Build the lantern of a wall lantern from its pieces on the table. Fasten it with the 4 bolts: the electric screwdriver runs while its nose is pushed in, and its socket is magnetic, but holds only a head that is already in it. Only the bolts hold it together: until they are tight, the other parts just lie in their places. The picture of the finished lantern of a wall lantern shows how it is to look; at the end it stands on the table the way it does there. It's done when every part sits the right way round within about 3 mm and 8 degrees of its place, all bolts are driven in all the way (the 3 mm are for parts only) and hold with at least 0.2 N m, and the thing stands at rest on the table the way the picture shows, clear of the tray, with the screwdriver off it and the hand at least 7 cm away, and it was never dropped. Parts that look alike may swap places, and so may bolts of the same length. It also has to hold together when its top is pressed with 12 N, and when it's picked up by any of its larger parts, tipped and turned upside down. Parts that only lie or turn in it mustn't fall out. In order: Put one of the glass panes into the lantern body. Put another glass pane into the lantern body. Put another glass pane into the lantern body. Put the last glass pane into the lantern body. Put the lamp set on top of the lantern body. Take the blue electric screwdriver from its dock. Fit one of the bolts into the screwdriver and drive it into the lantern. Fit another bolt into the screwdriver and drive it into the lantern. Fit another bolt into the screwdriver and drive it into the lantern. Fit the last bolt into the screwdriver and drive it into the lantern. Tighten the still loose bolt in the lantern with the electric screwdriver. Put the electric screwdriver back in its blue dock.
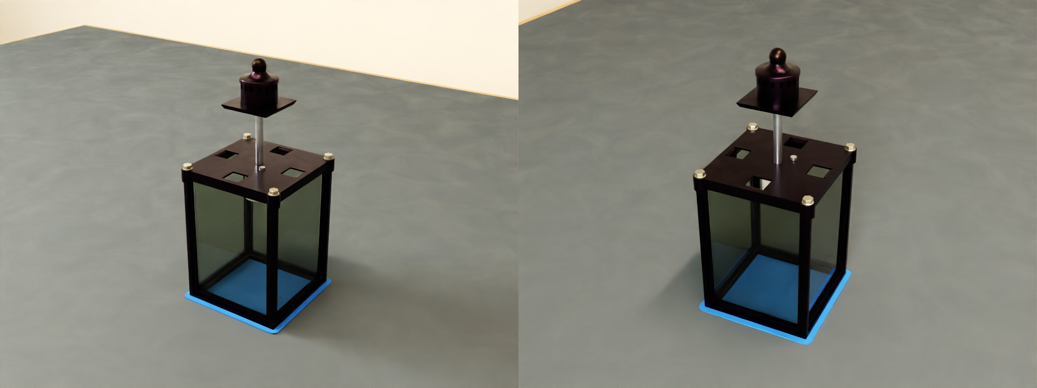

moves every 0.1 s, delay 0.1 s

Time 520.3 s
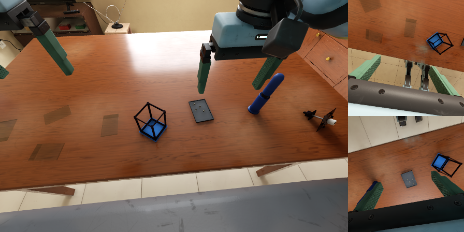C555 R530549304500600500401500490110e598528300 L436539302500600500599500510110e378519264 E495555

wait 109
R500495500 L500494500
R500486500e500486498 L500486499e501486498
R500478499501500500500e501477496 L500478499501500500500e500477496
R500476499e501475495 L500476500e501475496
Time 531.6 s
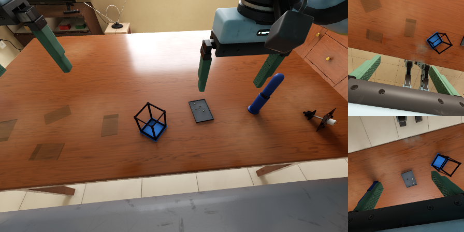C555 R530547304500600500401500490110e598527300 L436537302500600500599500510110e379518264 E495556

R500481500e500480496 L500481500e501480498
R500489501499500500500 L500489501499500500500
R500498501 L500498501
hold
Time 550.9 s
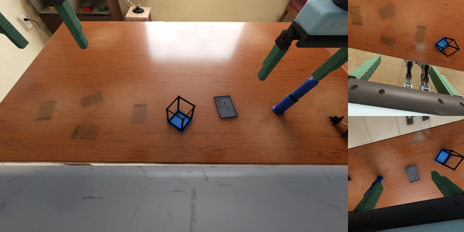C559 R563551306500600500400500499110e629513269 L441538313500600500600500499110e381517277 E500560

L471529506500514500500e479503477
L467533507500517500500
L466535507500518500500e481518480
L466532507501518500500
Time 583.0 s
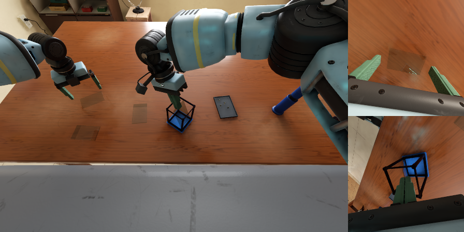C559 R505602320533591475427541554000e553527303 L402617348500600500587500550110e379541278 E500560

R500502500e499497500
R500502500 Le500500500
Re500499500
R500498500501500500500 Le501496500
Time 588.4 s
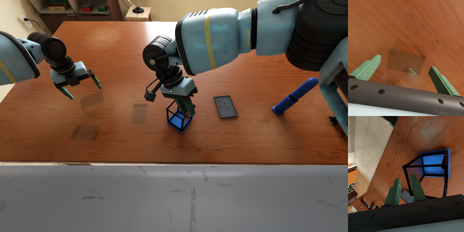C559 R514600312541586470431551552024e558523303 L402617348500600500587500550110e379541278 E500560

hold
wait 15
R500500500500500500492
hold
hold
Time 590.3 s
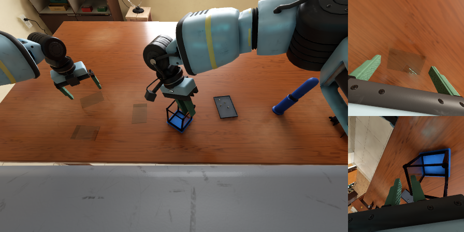C559 R514600312541586470431551552016e558523303 L402617348500600500587500550110e379541278 E500560

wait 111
R499496501 L500503501
R498489502 L500509502
R500479502501500501500 L500514503
R505471501501500502500 L501516504
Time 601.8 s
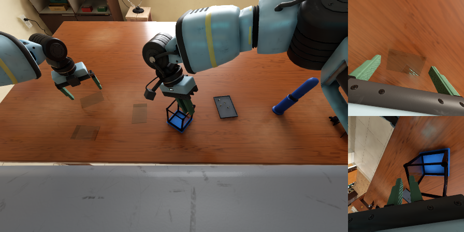C559 R514598312541586470431551552016e558522303 L402618349500600500587500550110e380542278 E500560

R517472498503500505500 L502514503500501500500
R531479494506500508500e548474492 L501511502
R540483493507500509500 L501509501
R542484493507501510500 L501507500
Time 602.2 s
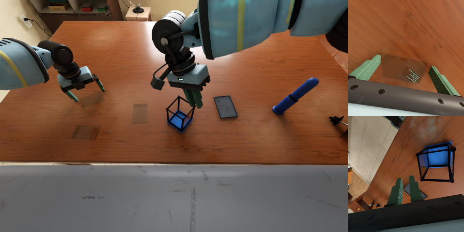C559 R521587312534591475427542554016e571513301 L403625350500600500587500549110e382545280 E500560

R542484493507500511500 L499505499
R543483493508500510500 L499502500
R543483493507500510500e561492465
R543483494507500510500
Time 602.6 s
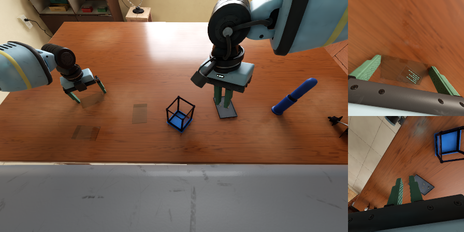C559 R539581309519597486422524558016e599508292 L403627350500600500587500549110e383546281 E500560

R541485494507500510500
R537487495507500509500
R529491497505500507500
R520493499503500504500
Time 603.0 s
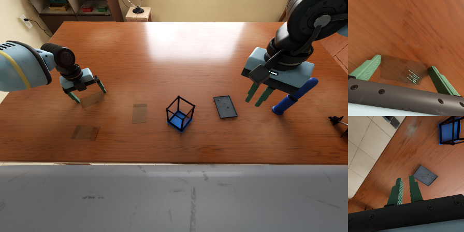C559 R557574306504600497420505559016e623508274 L403626350500600500587500549110e383546280 E500560

R511496499501500502500
hold
R501500500
hold
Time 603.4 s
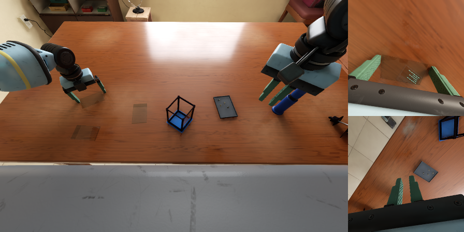C559 R563572306499600500420499559016e630511267 L403626350500600500587500549110e383546280 E500560

hold
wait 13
L499502500500500500475
hold
hold
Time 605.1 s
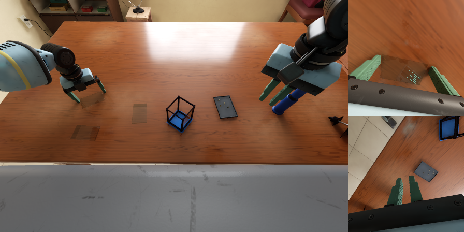C559 R563572306500600500420500559016e630511267 L403626350500600500587500549103e383546280 E500560

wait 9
L499502500
L499497500
L498490500
L499481501
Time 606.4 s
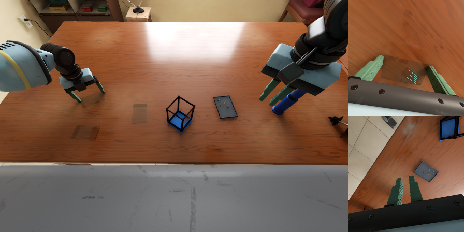C559 R563572306500600500420500559016e630511267 L403626350500600500587500549099e382546280 E500560

L501477501
L502479501
L501484500
L500491500
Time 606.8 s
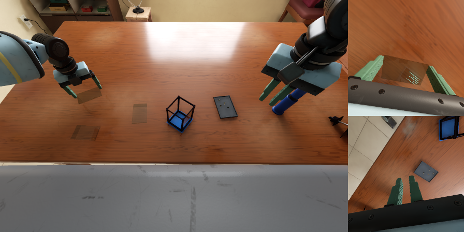C559 R563572306500600500420500559016e630511267 L403619350500600500587500549099e381542279 E500560

L500497500
hold
hold
hold
hold
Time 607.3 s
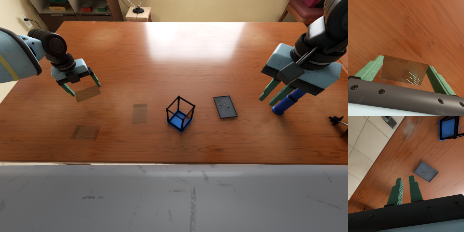C559 R563572306500600500420500559016e630511267 L403615350500600500587500549099e381541279 E500560

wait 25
R499500500500501500500 L501499499
R495499501500507502500 L508497496500502498500
R490499502500514505500e498496501 L518493493500504494500e495495496
R484499503499522507500 L530488489500506490500
R480497504498528509500 L540484486501507488500
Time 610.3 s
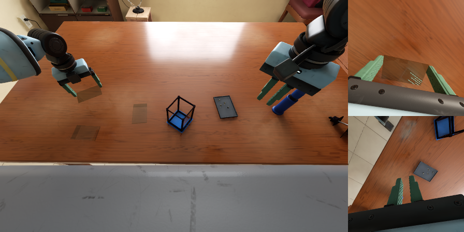C559 R561571306496600500426497568016e629510267 L407614349504600500588496547099e380540278 E500560

R477496504497531510500 L546482482501508486500
R477496505496532510500e496497504 L549479480501509485500
R476496505494532510500 L548478480502510485500
R476496505493532511500 L548478480503510484500e494498494
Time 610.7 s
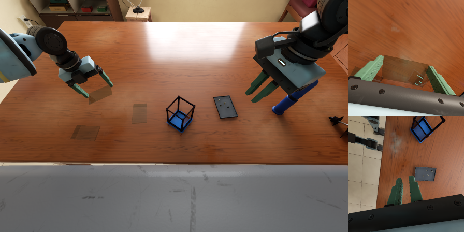C559 R553570307484599500458494591016e628510269 L423607343521598500591481538099e376540275 E500560

R476496505491532511500e496499504 L548480480503509484500
R477495506490531511500 L549479480504508484500
R477495507489531510500 L549478480504508484500
R476496506488530510503 L548478480504508485500
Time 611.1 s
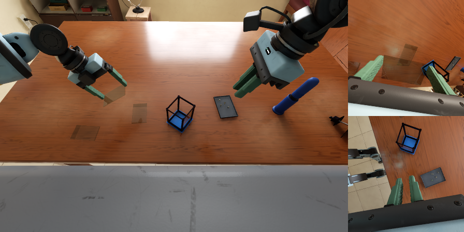C559 R542568310469595499506503600016e625508271 L444597334542591501588459523099e374539272 E500560

R476496505487530510500e494497505 L547479481505508485500e501503501
R477496504486530510496 L545482481505507486500
R477496504485529511500 L543485485504506489500
R477496505484528511500 L542488489504504491500
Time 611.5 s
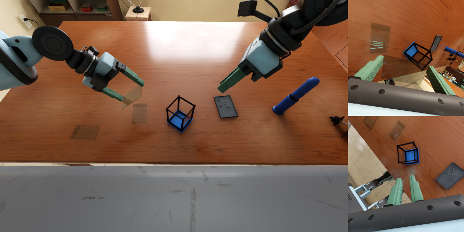C559 R531565312453588499551528581015e623507274 L467587325563578501577437508099e375541273 E500560

R477496506482527510500e492497507 L540492493503503494500
R476497506481527510500 L537495496501502496500
R473499505480526510500 L530498499e516498515
R470502504480524510500 L521499500
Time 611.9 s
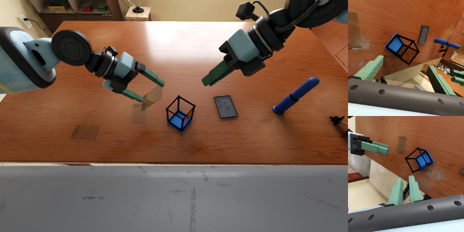C559 R520564314440580499572554544015e619507277 L485583321570571501571430502099e381543279 E500560

R467508504483520509500 L511499500
R468515503487515507500
R475515501492509504500 L500500500501500499500
R484513500
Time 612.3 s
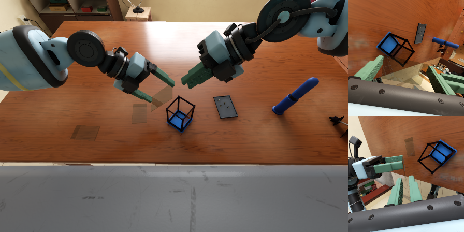C559 R507568316430572499571570506015e612508284 L490583322570571500571430502099e385542283 E500560

R493507500 L500500500500500500500
R498502500
hold
R500500500500500500500
